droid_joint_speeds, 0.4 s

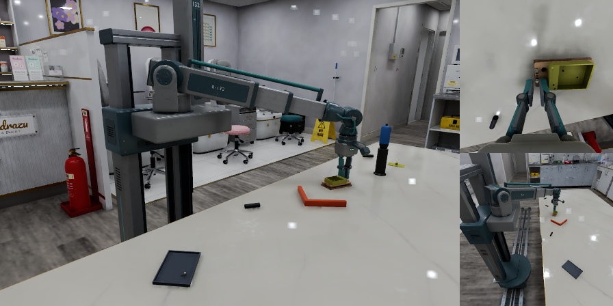R joints -44 78 105 110 0 -78 64, 525 459 31, 0 0 -100, -34 -94 0, 11. Torso joints 671. Base. Camera 1033 -630 425, -70 66 -27, 69 73 0

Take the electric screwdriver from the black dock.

[0.00, 0.08, -0.004, -0.005, 0.00, -0.08, 0.00, 0.88, 0.000, 0.000, 0.000, 0.000]
